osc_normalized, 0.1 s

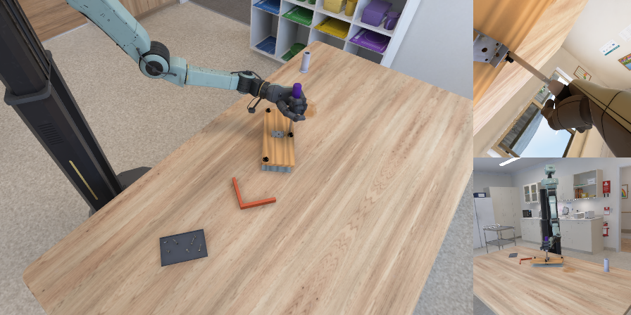R 718 -330 206, 6 -100 0, 100 6 -6, 0, tips 44 76 123, 27 49 77, 7 48 77, -13 45 71. Base. Camera 229 -986 945, 21 59 -78, 94 -34 0

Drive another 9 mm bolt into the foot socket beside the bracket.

[0.000, 0.000, 0.000, 0.000, 0.000, 0.000, 1.00, 0.000, 0.000, 0.000, 0.000, 0.000, 0.000, 0.000, 0.000, 0.000, 0.000, 0.000, 0.000, 0.000, 0.000, 0.000]
